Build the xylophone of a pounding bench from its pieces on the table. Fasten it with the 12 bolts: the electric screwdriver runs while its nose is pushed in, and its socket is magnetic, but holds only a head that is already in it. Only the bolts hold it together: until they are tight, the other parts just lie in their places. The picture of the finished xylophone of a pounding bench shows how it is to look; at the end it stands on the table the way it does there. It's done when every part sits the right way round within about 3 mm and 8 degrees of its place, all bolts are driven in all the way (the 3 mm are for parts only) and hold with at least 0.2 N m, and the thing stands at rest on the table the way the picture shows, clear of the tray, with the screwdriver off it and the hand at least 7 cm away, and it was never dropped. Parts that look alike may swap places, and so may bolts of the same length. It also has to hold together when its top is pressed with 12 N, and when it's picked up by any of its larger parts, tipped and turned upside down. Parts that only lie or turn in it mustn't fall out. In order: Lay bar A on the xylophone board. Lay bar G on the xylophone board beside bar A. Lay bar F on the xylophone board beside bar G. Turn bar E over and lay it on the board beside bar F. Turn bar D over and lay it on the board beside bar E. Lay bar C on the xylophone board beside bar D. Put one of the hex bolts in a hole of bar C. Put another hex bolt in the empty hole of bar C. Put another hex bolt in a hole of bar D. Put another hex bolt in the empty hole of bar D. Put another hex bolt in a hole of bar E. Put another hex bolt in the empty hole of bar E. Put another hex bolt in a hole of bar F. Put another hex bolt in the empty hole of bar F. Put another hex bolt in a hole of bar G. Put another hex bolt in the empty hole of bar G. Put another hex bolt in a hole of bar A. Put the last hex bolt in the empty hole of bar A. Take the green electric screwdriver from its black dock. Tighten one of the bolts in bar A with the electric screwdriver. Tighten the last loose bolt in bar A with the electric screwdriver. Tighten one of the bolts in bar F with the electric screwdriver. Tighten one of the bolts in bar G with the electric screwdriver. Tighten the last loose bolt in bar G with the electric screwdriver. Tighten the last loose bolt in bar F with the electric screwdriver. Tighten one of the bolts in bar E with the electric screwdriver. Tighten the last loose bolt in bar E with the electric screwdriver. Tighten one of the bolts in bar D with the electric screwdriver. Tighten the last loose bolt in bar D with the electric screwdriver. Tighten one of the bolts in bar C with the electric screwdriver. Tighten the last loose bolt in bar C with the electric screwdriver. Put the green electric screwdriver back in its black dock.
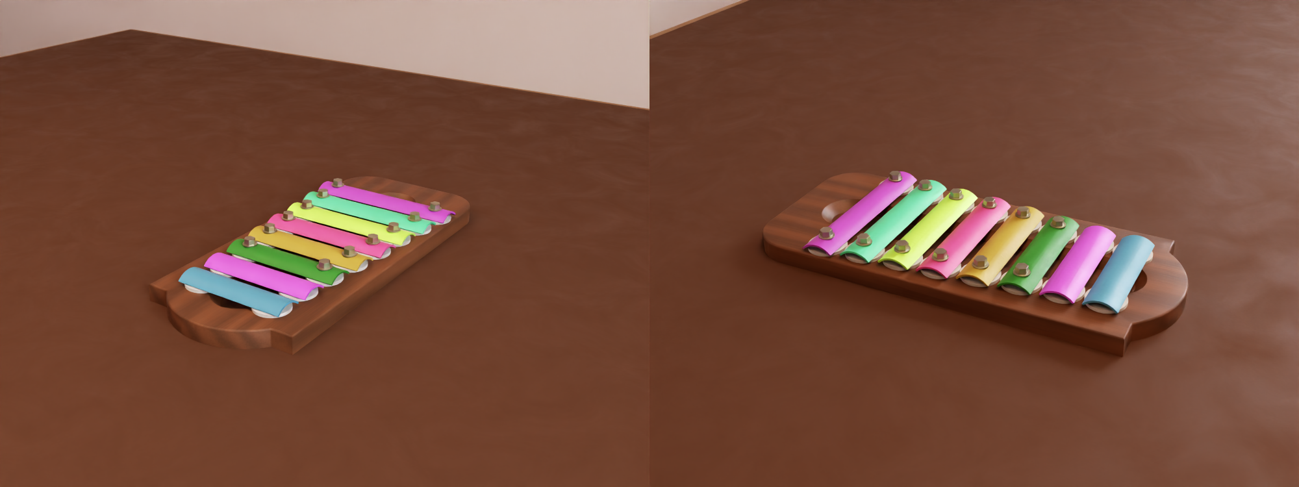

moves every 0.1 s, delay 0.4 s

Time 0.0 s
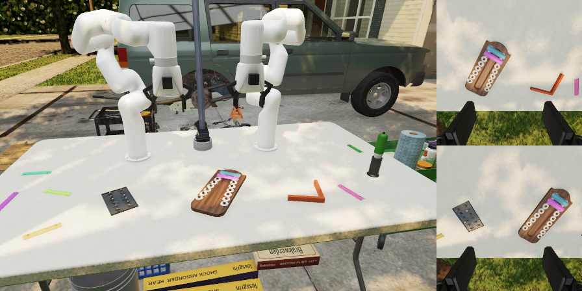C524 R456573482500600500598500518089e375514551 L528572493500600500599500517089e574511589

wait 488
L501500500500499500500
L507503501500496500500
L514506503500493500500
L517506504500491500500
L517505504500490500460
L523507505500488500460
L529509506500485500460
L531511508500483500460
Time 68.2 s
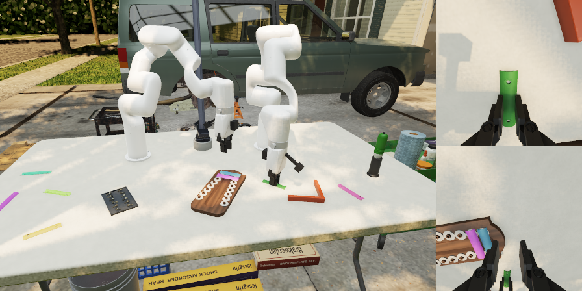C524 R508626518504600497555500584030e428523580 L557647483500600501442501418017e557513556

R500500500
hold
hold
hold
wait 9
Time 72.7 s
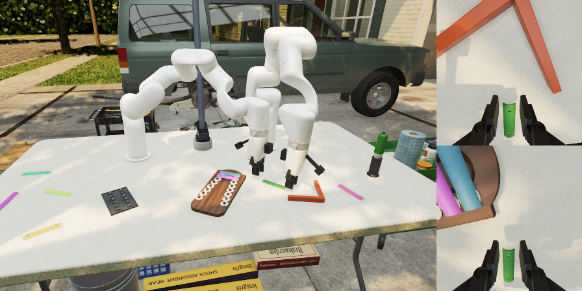C524 R541642495503600497558500582030e464549565 L571643473496600504442500419030e566514551

hold
hold
hold
hold
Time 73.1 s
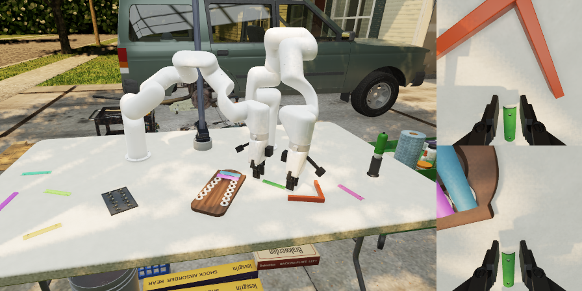C524 R542644495504600497557500582030e464550565 L572644473496600503442500419030e566514550

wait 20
Le508500500
Le513501501
Le514501501
Le514501501
Le515502501
Le516502501
L500501499e518503501
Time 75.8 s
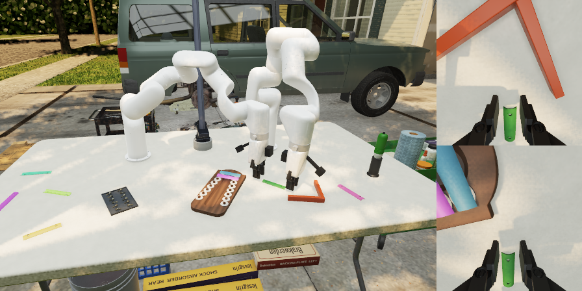C524 R542644495504600497557500582030e464550565 L572644473496600503442501419030e569514550

R501501500500500500479 L500502500500500501478e517503501
R502504499 L499504501
R503507499 L498506501
R502508500 L498507502
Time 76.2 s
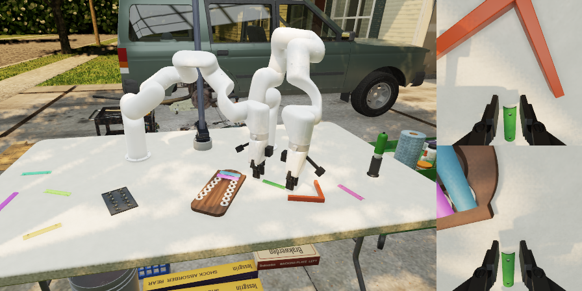C524 R542644495504600497557500582030e464550565 L571644473496600503442501419030e575515551

R502505500 L500506502
R502504498 L499504501
R502502496 L497502501
R504501497 L496501502
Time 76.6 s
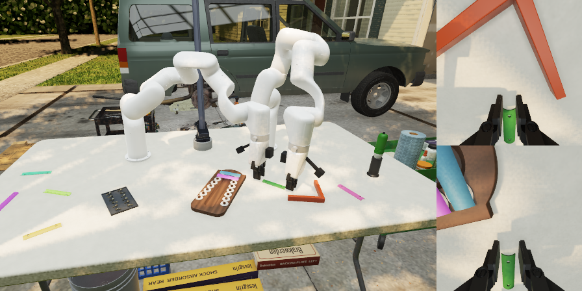C524 R542646495504600497558500582023e465552564 L571646473496600503442500419014e580516550

R504499497 L496501503
R504498498 L496502504
R504497497 L494502505
L494503505501500500500
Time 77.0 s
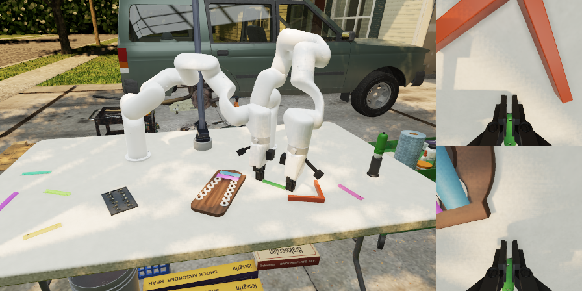C524 R543648494504600497557500582007e466553563 L570648474496600503442500419007e580517549

L494503505
hold
hold
hold
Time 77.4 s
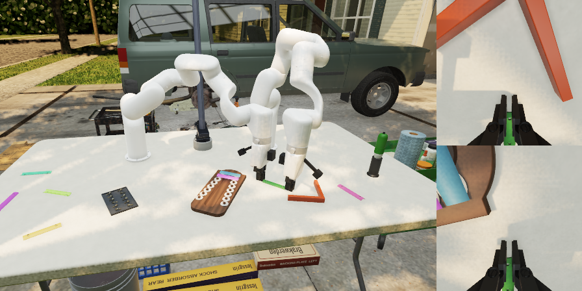C524 R544648494503600498557500582007e466554562 L570648474496600502442500418007e580516550

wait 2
Le507502500
Le511503501
R504496497 L494502505e510503501
R504493497 L494498505
R504488496 L494493505
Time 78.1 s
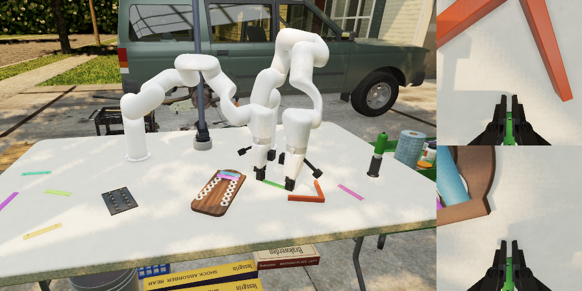C524 R544648494503600498557500582007e467554562 L570648474497600502443500418007e579516550

R502479496 L492486504
R497474497 L488482505501500501500
R488475496499498498500 L480483504501499501500
R479481495499497498500e485477506 L472488505502497501500
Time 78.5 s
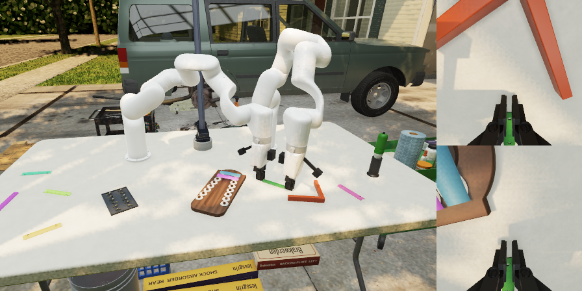C524 R544647494503600498557500582007e466554562 L570646475497600502443500418007e582517551

R474487495499496498500 L466493505502496501500
R470491495499495499500 L461497506501496501500
R469495496499495499500 L459499507501496501500
R469496496499495499500 L458500507501496501500
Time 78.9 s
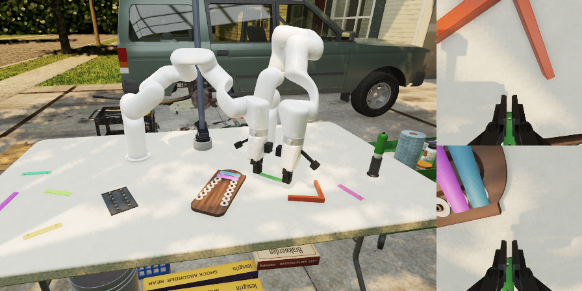C524 R539639494503600498556500583007e463548564 L566639475497600502444500417007e576513556

R468497496499495499500 L458502506501496501500
R467497497499495498500 L457503506501496501500
R467497497499495498500e480481501 L457502505501496501500
R468497497499495499500 L457502504501496501500
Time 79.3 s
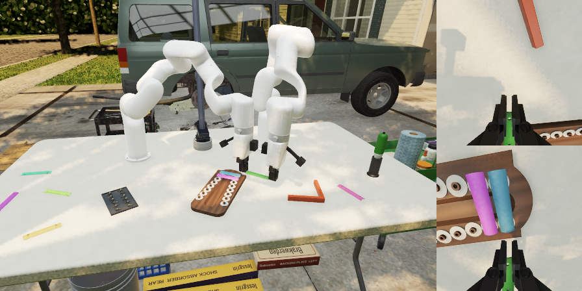C524 R524637493503600499550500587007e456539568 L552637476497600502451500413007e570512558

R471498496499495499500 L459502504500496501500
R475501497499495499500 L461502504500497502500
R481504497499497498500 L467504504500498502500
R488506498499497498500 L475508505501498501500
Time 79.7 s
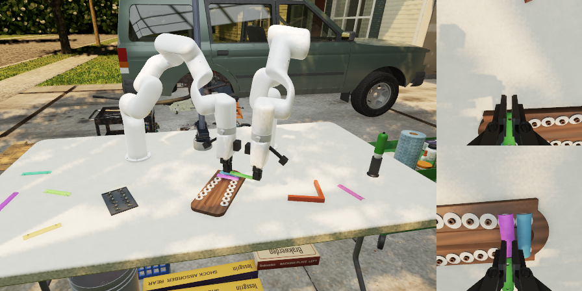C524 R507637492504600499543499590007e448532570 L536637477497600502457500410007e569513555

R496506497 L483509504
R502505497 L490508503
hold
hold
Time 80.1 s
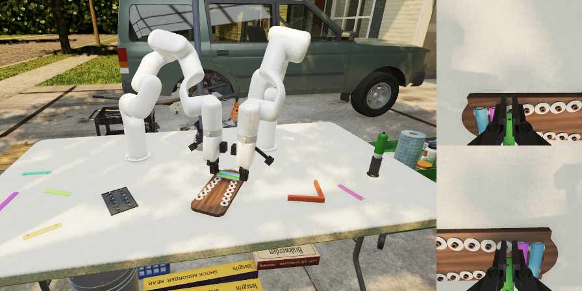C524 R494639492503600499538499592007e443527570 L524639478497600502463501407007e568514550

hold
hold
hold
hold
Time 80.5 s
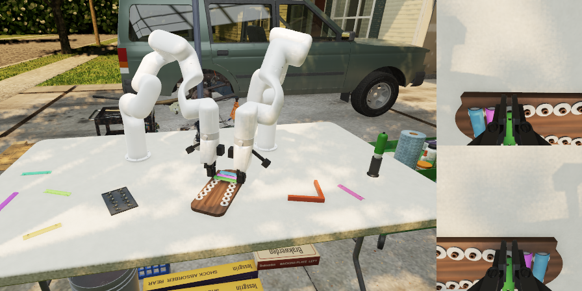C524 R492642491503600499537500593007e443527569 L522642479497600502464501407007e569516547

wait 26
R506499498 L493502502
R506501498499501498500 L493503502500502501500
R506502498 L493504502
R505501498 L494504502
R505500499 L495503502
R503500500 L497501502
R502500501 L499501502
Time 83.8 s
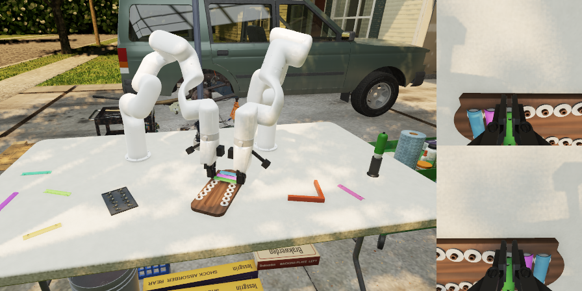C524 R492643491503600499538500593007e444527569 L522642478497600501463500407007e569516546

R500501501 L500501501
R498500502 L503499499
R494498503 L506497498
R494497502 L506497498
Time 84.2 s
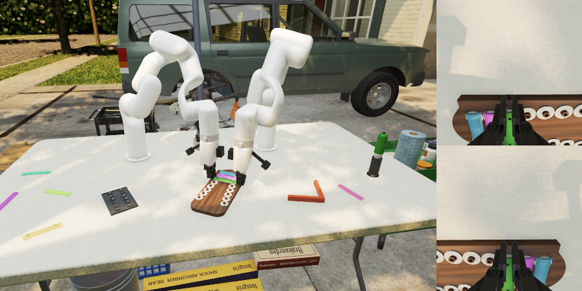C524 R492644491504600499538500593007e444528569 L522643479497600502462500407007e569517545

Re496496497
R500500500
hold
hold
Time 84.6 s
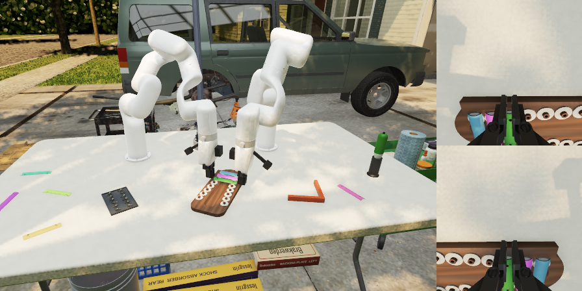C524 R490643492504600498538500593007e442527570 L524643478496600502462500407007e569516546

hold
hold
hold
hold
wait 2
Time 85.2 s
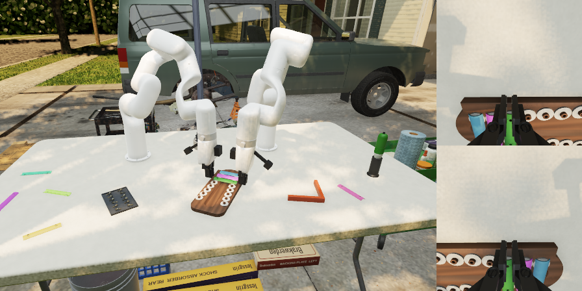C524 R490643492505600498538500593007e441526569 L524643478496600502462500408007e569516546

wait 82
R500498500
R500492499
R496486498500499500500
R486483496500497500500
R474483494500496501509
R464488492500494501500
R457493491500491501500
R451494487500491501500
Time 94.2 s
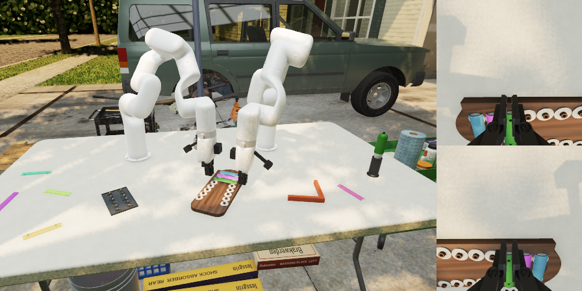C524 R490639492505600498537500593007e439524569 L524643478496600502462500408007e569516546

R451495485501491501500
R451498484501491501500
R453499484500490501500
R453499483500490501500
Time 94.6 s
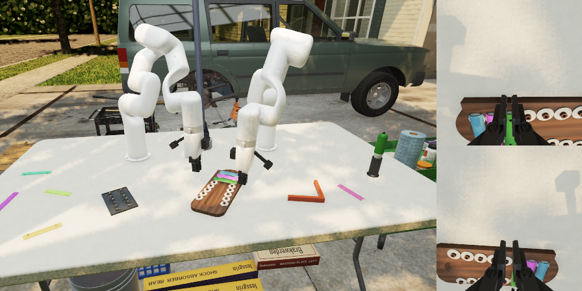C524 R475634489504600498528501596014e430519570 L524643478496600502462500408007e569516546

R452499482500491501500
R452499480500491501500
R453499478500491501500
R455500477499491501500
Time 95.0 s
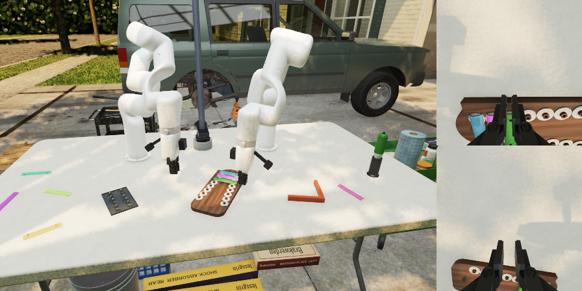C524 R453632482504600499514501599016e424517569 L524643478496600502462500408007e569516546

R455499476499491501500e494494476
R457498477500490501500
R457497475500490501500
R456499473500491501500
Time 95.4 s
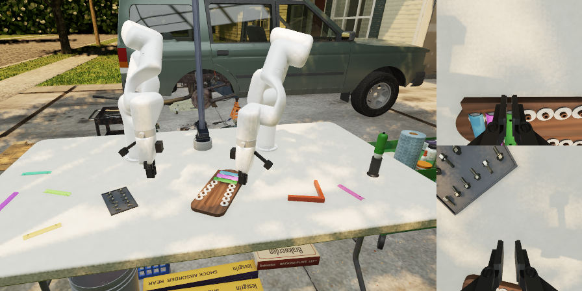C524 R432632474503600500500500600016e422514562 L524643478496600502462500408007e569516546

R457499470499491501500
R457500468499491501500
R460500467500491501500
R459500466500491501500
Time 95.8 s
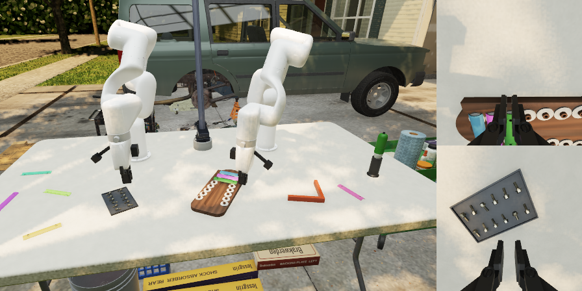C524 R412632463503600500484500599016e416511550 L524643478496600502462500408007e569516546

R462501467499491500500
R462504465499491500500
R463505464500491501500
R465504463500491501500e463520474
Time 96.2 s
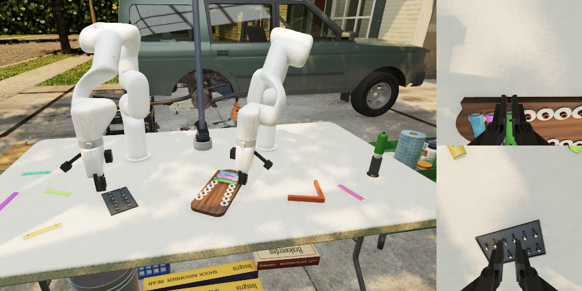C524 R393632450502600500470500595016e400511536 L524643478496600502462500408007e569516546

R463503462500491501500
R463504465500491501500
R469506467500491501500
R475513470500493501500
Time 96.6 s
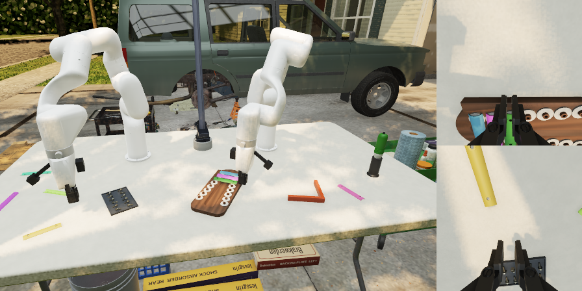C524 R376633435501600500457500590016e381516524 L524643478496600502462500408007e569516546

R481517475500495500500
R491516486499497500500
R497512494
R501507499
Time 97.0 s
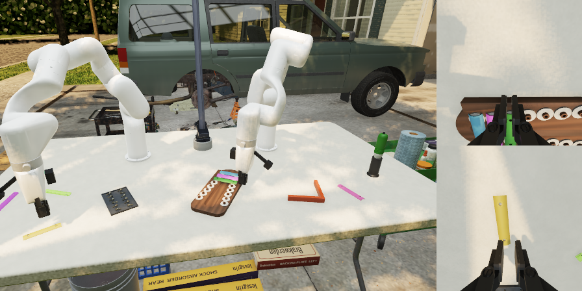C524 R360635419500600501445500583016e369526513 L524643478496600502462500408007e569516546

hold
hold
hold
hold
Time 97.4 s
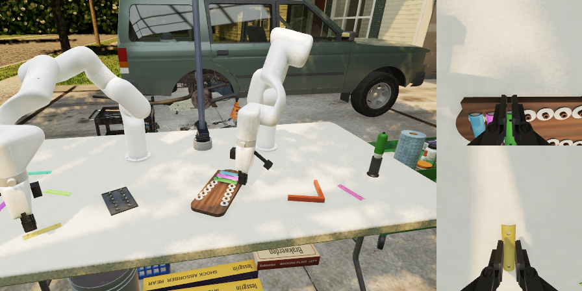C524 R354642412500600501441500580016e364534507 L524643478496600502462500408007e569516546

hold
hold
hold
hold
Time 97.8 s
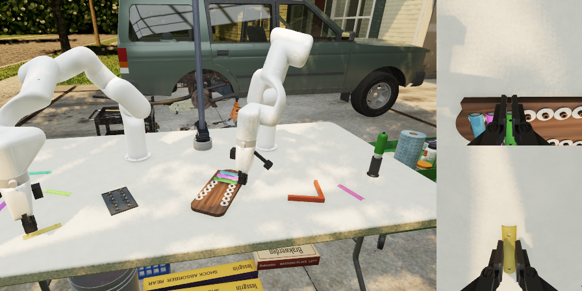C524 R354643412500600500441500581016e364534506 L524643478496600502462500408007e569516546

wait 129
R500502500 L500498500
R500507501 L499495500
R501511501 L498490498e501498505
R501511500500499500500 L497486495500501500500
R501508498 L494483490500503500500
R503506498500499500500e497505497 L487484485501505500500
R508505497500498500500 L483486478501506500500
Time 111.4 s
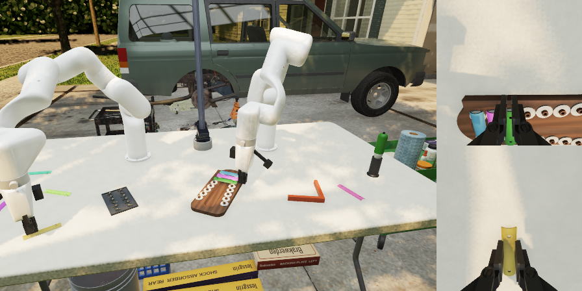C524 R355645413500600500441500581016e364534506 L523641478496600502462500408007e569516547

R514505494500497500500 L479491475500507500500
R523504492500495499500 L478493472500507500500
R527504492501493499500 L476493471500508500500
R530504491500492500500 L476493470500509500500
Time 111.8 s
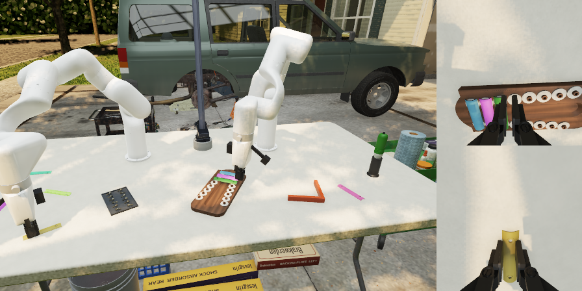C524 R355647412500600500440499580017e363536505 L519634473496600502457500410007e569516547

R532504491500493500500 L476494471500509500500
R532504492500493499500 L476495471499508500500
R534504492500492499500 L476496471499508500500
R534504494500491499500e505506492 L477496471500508500500
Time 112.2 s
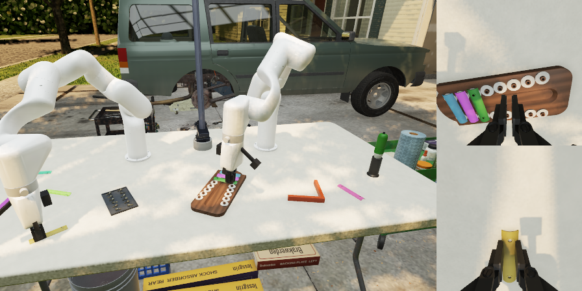C524 R364647408500600501434499575017e365537502 L509631460496600503446501416007e570522536

R532503495501491500500 L478495472500508500500
R529503497501492500500 L479496474499508500500
R534504497500491499500 L479497475499508500500
R532504498500491499500 L482498478500507500500
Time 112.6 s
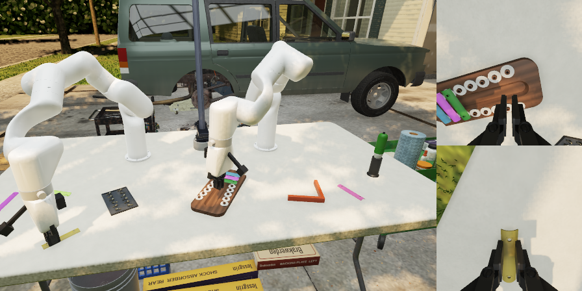C524 R377647404500600500426500567017e369538499 L498629448497600503436500423007e566531525

R533504498500490499500 L486499483500505499500
R532504500500490500500 L490499488499504499500
R529504501501490500500 L491498490499503500500
R528504504501489500500e503504495 L495499493
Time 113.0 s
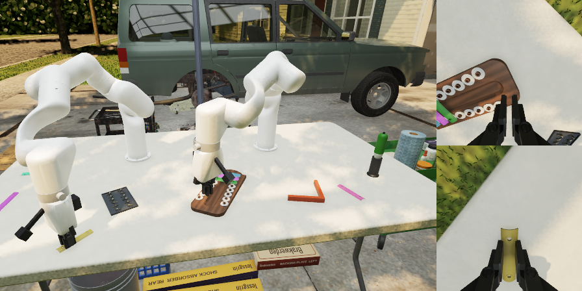C524 R389647401499600500418499557017e372539496 L489627436497600504427500432007e558541516

R528504507500489499500
R528504510500489499500
R528503512501488500500
R529503515501488500500
